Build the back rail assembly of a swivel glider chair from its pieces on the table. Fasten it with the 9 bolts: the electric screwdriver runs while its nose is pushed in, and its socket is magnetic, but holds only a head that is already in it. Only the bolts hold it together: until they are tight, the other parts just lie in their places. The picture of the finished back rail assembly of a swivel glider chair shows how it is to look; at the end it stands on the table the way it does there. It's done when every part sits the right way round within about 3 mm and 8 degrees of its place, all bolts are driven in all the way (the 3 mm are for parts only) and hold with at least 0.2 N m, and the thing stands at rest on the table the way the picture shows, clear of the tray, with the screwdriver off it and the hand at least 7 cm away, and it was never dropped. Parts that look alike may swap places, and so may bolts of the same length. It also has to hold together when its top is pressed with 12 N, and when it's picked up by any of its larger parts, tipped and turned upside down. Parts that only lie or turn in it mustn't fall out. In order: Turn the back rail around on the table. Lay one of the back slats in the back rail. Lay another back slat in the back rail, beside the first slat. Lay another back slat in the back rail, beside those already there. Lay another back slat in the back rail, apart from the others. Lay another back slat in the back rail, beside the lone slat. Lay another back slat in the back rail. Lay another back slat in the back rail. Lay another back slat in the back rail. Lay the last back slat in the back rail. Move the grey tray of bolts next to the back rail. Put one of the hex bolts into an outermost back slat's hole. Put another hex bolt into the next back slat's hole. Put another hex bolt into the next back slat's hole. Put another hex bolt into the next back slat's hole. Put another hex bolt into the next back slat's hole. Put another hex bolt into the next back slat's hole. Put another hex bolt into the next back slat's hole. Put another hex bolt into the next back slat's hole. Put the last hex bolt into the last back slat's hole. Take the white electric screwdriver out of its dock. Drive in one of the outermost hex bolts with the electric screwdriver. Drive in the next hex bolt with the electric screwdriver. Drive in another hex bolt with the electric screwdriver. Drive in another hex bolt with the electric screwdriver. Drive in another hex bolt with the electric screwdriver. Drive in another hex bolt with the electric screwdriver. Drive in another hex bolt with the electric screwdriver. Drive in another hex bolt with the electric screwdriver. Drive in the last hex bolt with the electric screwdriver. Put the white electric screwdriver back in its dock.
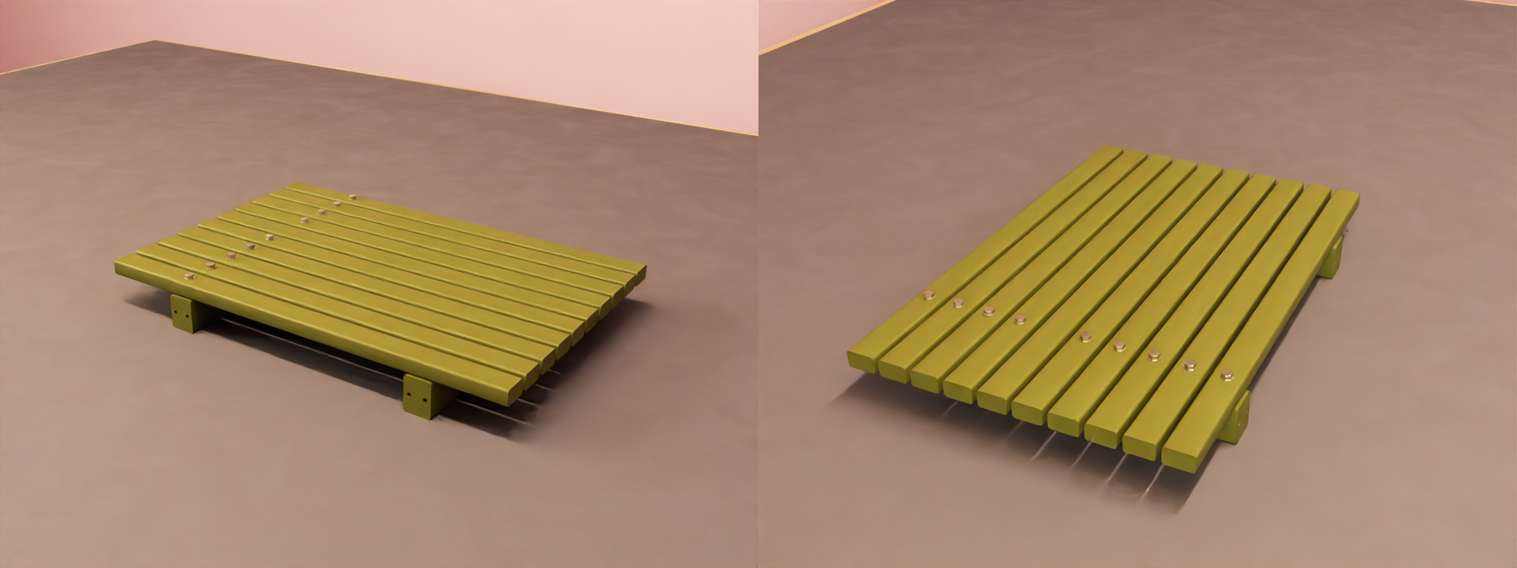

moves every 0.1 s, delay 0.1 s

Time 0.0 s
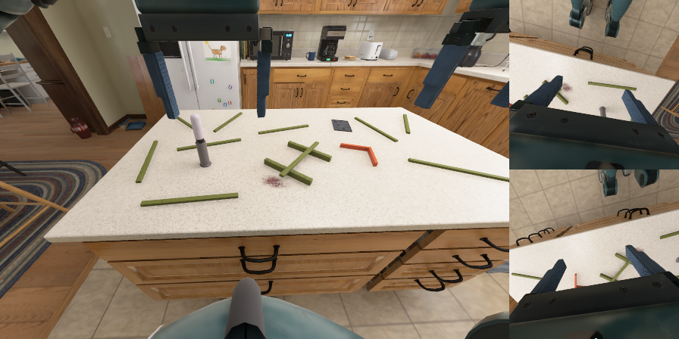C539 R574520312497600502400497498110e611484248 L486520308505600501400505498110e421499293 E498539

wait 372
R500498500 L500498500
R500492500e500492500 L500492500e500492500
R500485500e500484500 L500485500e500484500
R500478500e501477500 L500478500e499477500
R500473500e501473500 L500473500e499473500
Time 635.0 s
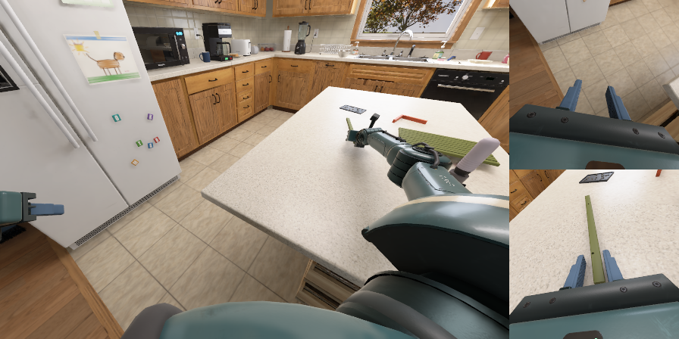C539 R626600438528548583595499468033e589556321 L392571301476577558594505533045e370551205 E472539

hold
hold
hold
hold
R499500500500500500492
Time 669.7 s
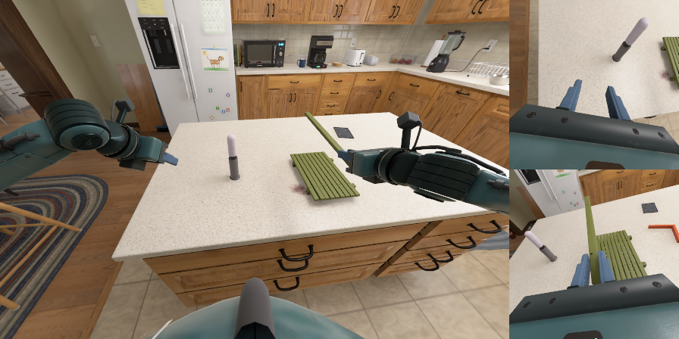C539 R563562347489542590599499513016e629543253 L439568342505577563599505485045e372549268 E500539

B505459505
B505459505
B505459505
B505460505
B505461505
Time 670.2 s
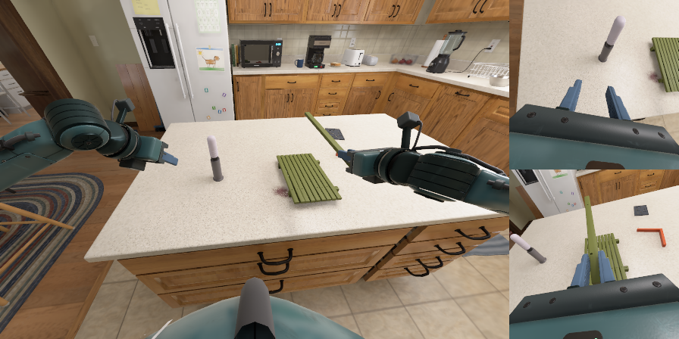C539 R563563347489542590599499513016e629543253 L438568342505577563599505485045e372549268 E500539

B505461505
B505462505
B505462504
B505462504
B505463505
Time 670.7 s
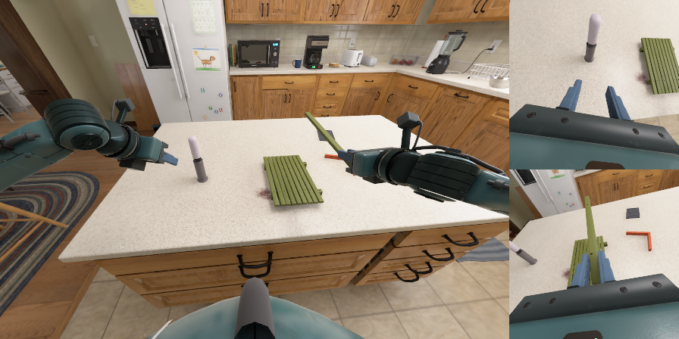C539 R563562347489542590599499513016e629543253 L439568342505577563599505485045e373549268 E500539

B505464505
B505464504
B504464504
B504465504
B504466504
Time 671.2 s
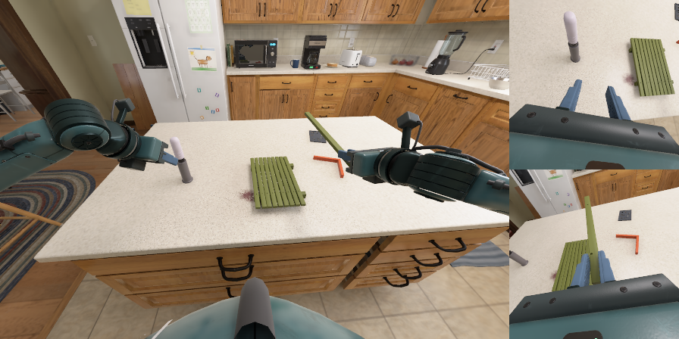C539 R563563347489542590599499513016e629543253 L439568342505577563599505485045e373549268 E500539

B505467504
B504468504
B504469504
B504470504
B504470504
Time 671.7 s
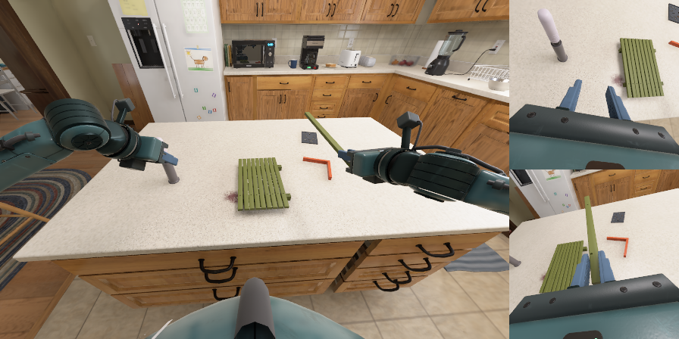C539 R563562347489542590599499513016e630543253 L438568342505577563599505485045e373549268 E500539

B504471504
B504472503
B503473503
B503474503
B503474503
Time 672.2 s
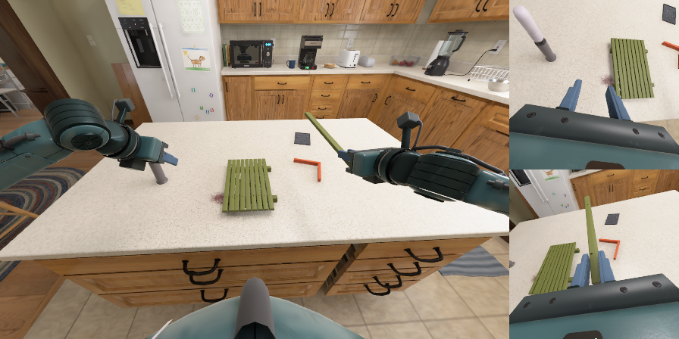C539 R563563347489542590599499513016e630543253 L439568342505577563599505485045e373549268 E500539

B503476503
B503477503
B503478503
B503479503
B503480503
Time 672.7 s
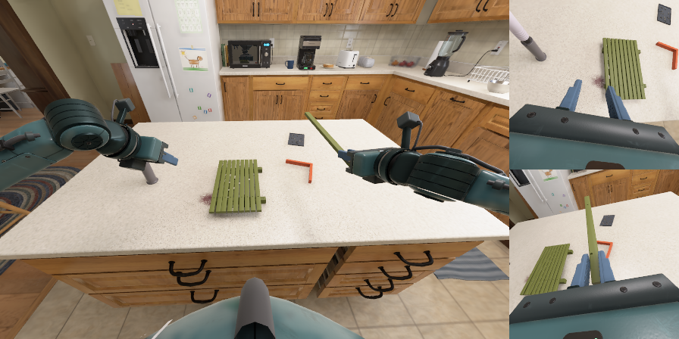C539 R563562347489542590599499513016e630543253 L439568342505577563599505485045e373549268 E500539

B502481502
B502482502
B502483502
B502484502
B502485502
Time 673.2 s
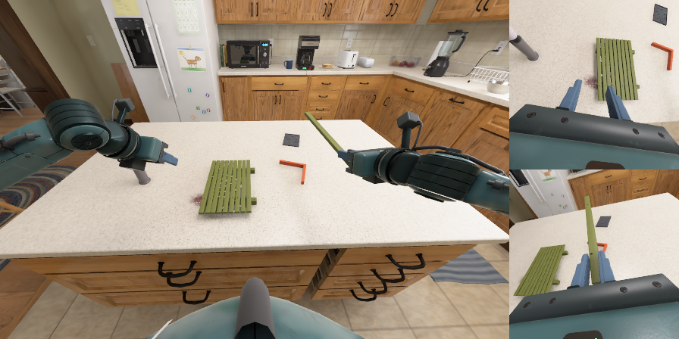C539 R563563347489542590599499513016e631543253 L439568342505577563599505485045e374549268 E500539

B502486502
B501488501
B501489501
B501490501
B501492501
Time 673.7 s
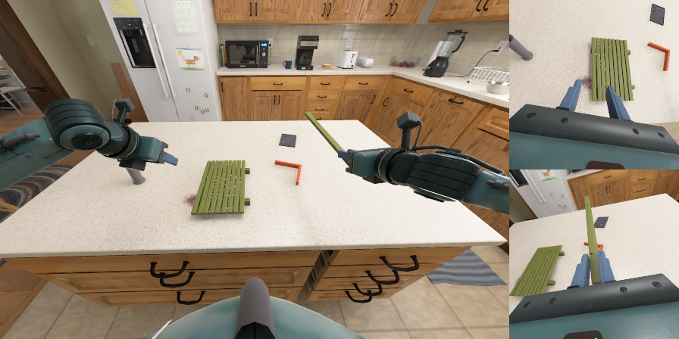C539 R563562347489542590599499513016e631543253 L439568342505577563599505485045e374549268 E500539

B501493501
B501494501
B501495501
B501496500
B500497500
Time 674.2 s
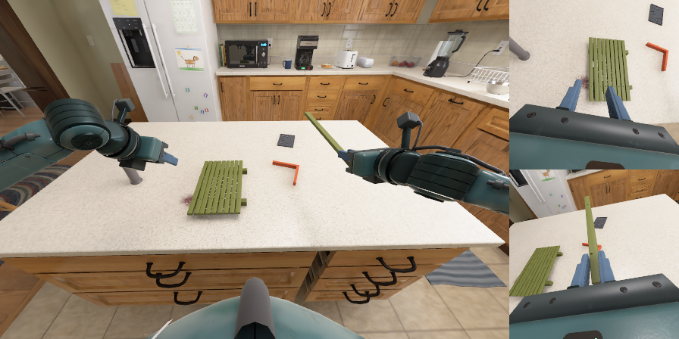C539 R563563347489542590599499513016e631543253 L438568342505577563599505485045e374549268 E500539

hold
hold
hold
hold
hold
hold
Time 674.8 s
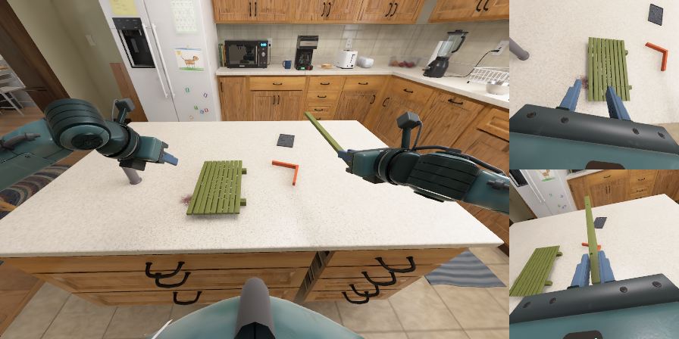C539 R563562347489542590599499513016e631543253 L439568342505577563599505485045e374549268 E500539

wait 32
R499499500498500501500 L502501501502501500500
R498499500495500503500 L506503501504503500500
R497498500491500506500 L510505502507506500500
R496497500487500509500 L514507503511508500500
R493495500483500512500 L519509503514511500500
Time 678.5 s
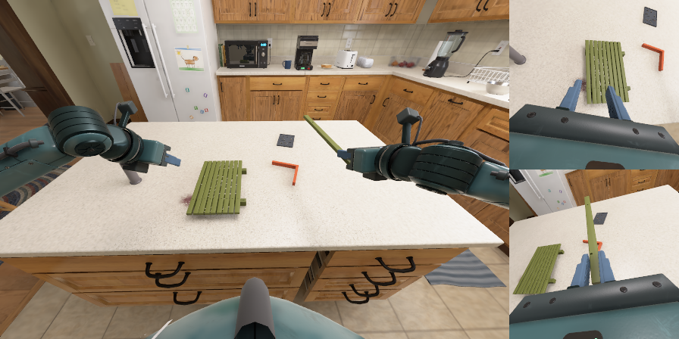C539 R563562347487548587599505512016e631542254 L441570343508574567598506481045e374550267 E500539

R492494499481500513500 L523510503516513500500
R492494499480500513500 L524510503517513500500
R492494499479501514500 L524510503517513500500
R491494498479501514500 L523511503517513500500
R491493498479500514500 L523511502517513500500
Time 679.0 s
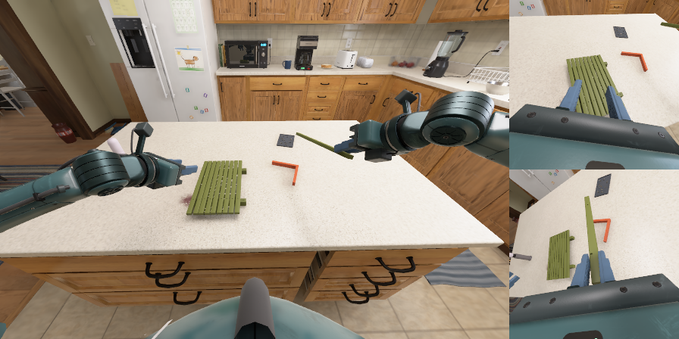C539 R558560346473571565595532505016e629540262 L452575345525552582592515463045e373555262 E500539

R491493498479500514500 L523510501517513499500
R491492498479500514500 L523510501517514499500
R490491497479500514500 L522511501517514500500
R491490498479500514500 L523510501517513500500
R491491498479501514500 L523510501518513500500
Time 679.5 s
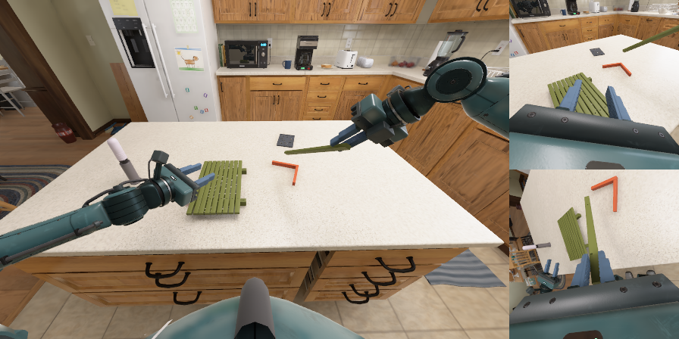C539 R553557344453581534583554488016e624539271 L464581347546525585580528448045e375565260 E500539

R491491499480501514500e490498515 L523511500517513500500
R491490498479500514500 L524512499517513500500
R491489499479500514500 L525511499517513500500
R491489499479500514500 L524511498517513500500
R492489499479501513500 L522511497517513500500
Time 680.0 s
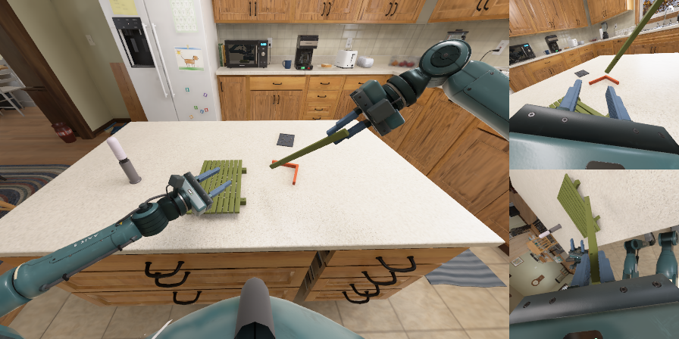C539 R547551342432573502568564464016e618538279 L477586348566499575567546442045e384583257 E500539

R493489499481501512500 L519510497516512500500
R494491499484500511500 L516508498513510500500
R496494499489500508500 L512506498509507500500
R497496500493500505500 L508503499506505500500
R498497500496500502500 L504501499504503500500
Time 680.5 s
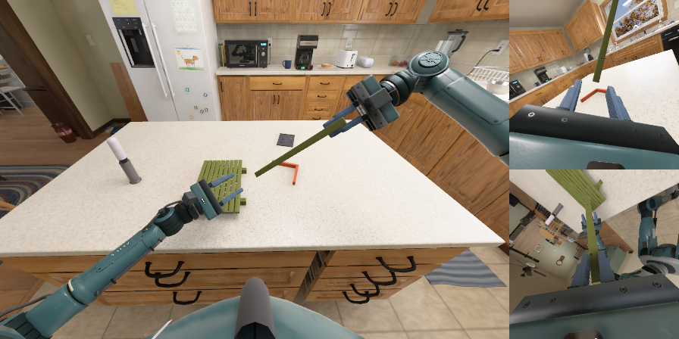C539 R544545341418555482554562443016e613541285 L487591347579482558555561444045e399598254 E500539

R499499500498500501500 L502500500
hold
L500500500
hold
hold
hold
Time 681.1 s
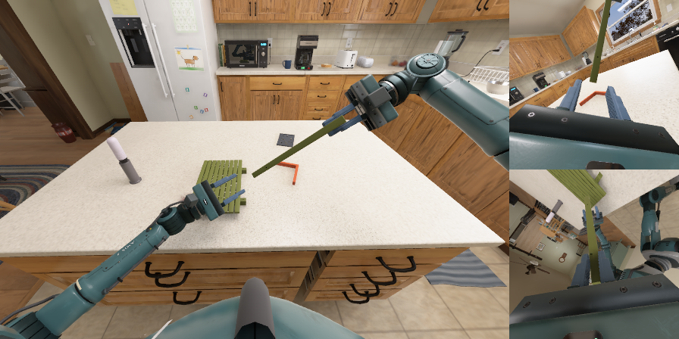C539 R543545341417553480553560440016e613541285 L488592347581480556554563444045e401599255 E500539

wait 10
L501500501500500500497
L506499503499500500507
L512498507499500500494
L520496512
L525496515
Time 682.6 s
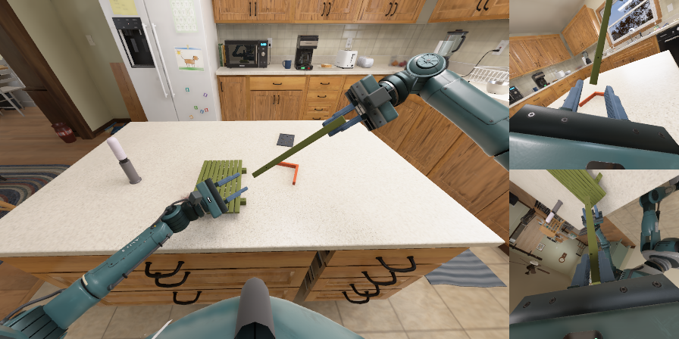C539 R543545341417553480553560441016e613541285 L491591349581481556554563444036e402599257 E500539

L523495514
L518495511
L512497508
L508498505
L504499502
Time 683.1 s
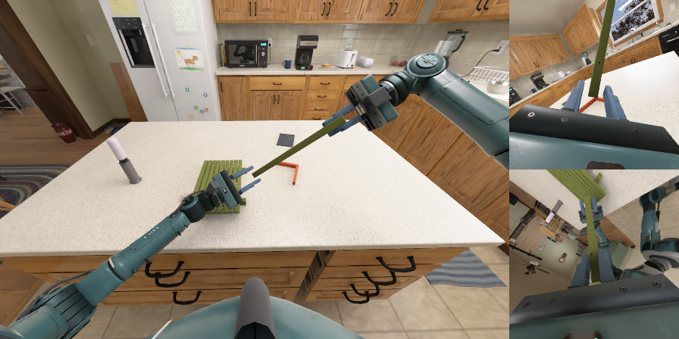C539 R543545341417553480553560441016e613541285 L502589356581481556554563444036e410599267 E500539

hold
hold
L500500500500500500481
hold
L500500501
hold
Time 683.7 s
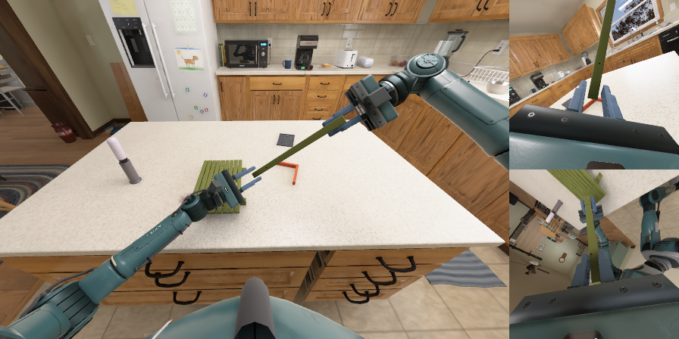C539 R543545341417553480553560441016e613541285 L502589356581481556554563444024e410599267 E500539

hold
L500500500500500500491
L500500500500499500491
L500500500500499500491
hold
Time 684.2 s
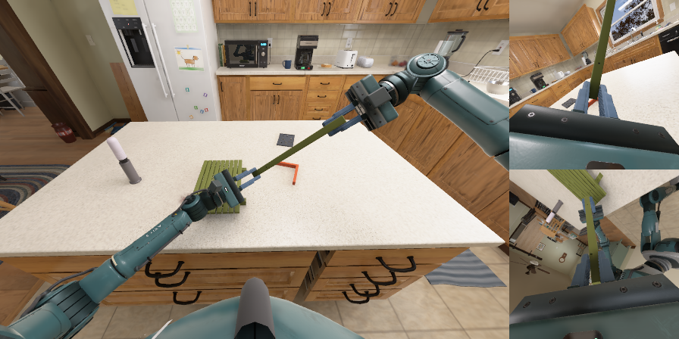C539 R543545341417552480553561441016e613541285 L502589356581481556554563444017e410599267 E500539

hold
R500500500499500500500
hold
L500500500500500500500
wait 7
R501500500500500500526
R502499500
R504498500500500500528e501495499
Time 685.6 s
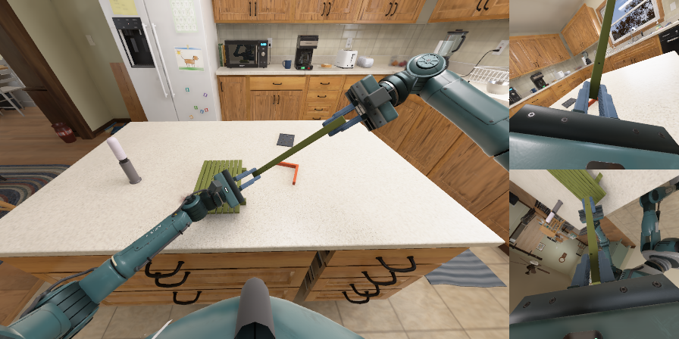C539 R543545341417552480553561441021e613541285 L502589356581481556554563444017e410599267 E500539

R509494501 Le500497500
R516490503e501493500
R522488505501500499500 L500502500498498500500
R525486505503499497500 L499499500496497499500
R523493503507498494500 L499502500493494499500
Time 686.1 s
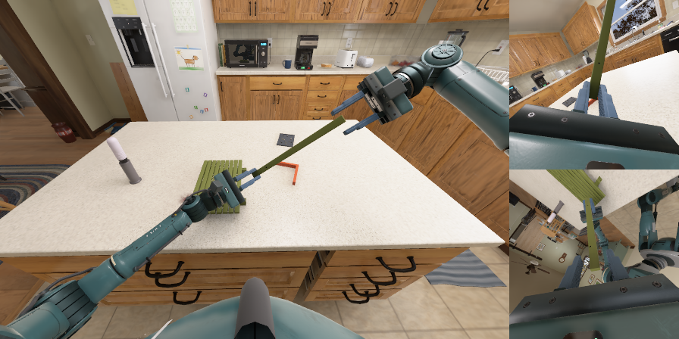C539 R551540342418554480554561441044e613538285 L502589356580482558555562444017e409599267 E500539

R518501502511497491500 L498504500489490499500
R512509501515496487500 L497503499485487499500
R506515499518496484500 L495504499482485498500
R503519498520495483500e511496487 L494506499481484498500e491485509
R504521498521495483500 L494507498481483499500
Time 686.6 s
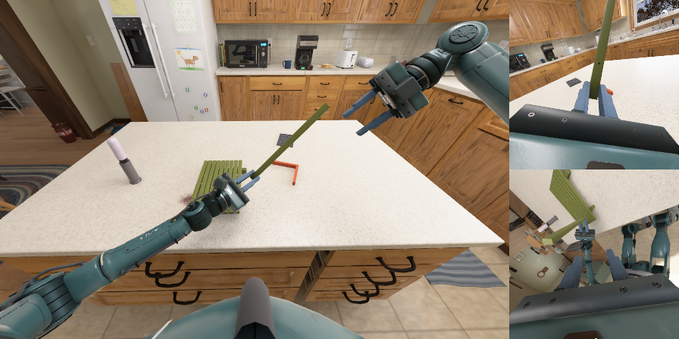C539 R559544343433574492570560461044e615535283 L500592355564498577569545444017e403594269 E500539

R503520499521495483500 L495507497481483499500
R503521500521495482500 L495508497481483498500
R503519500521495482500 L494508496481484498500
R503518499521495483500 L494507496481484499500
R502517498521495483500 L494507496481483499500
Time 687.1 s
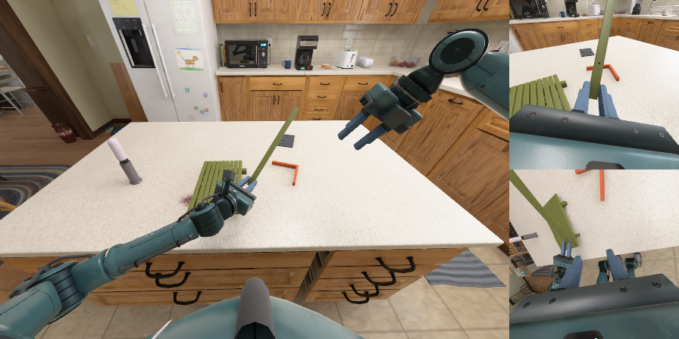C539 R561556344460590520590543489044e621536276 L497596352538527588586525455017e406592274 E500539

R502518499521495482500 L495507496481483499500
R502517500521495482500 L494507495481483499500
R502515500521495483500 L494507494481483499500
R502513500518495485500 L494507494481483499500
R502510500515496488500 L495507493481483499500
